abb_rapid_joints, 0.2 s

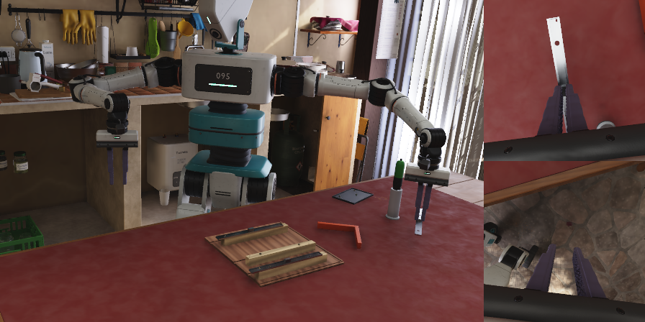R joints 65 61 -71 114 -102 92 29, 411 -281 115, 1 0 -100, 37 -93 0, 30. L joints 69 90 -89 64 -81 72 -36, 315 698 77, 0 0 -100, -16 -99 0, 7. Torso joints 368. Base. Camera 1939 392 702, -94 -16 -29, -19 98 5
T_ROB_R: MoveAbsJ [65.2,60.7,-71.2,113.7,-102.1,91.7,29.1], vmax, fine, tool0;
T_ROB_R: g_MoveTo 30.3;
T_ROB_L: MoveAbsJ [69.4,89.6,-89.3,63.9,-80.6,72.0,-36.2], vmax, fine, tool0;
T_ROB_L: g_MoveTo 6.8;
Set_torso [367.9];
Set_base [0.0,0.0,0.0];

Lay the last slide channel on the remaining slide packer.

T_ROB_L: MoveAbsJ [69.7,88.8,-88.1,68.2,-82.2,73.0,-22.0], vmax, fine, tool0;
T_ROB_L: g_MoveTo 0.0;
Set_base [0.0,0.1,0.0];
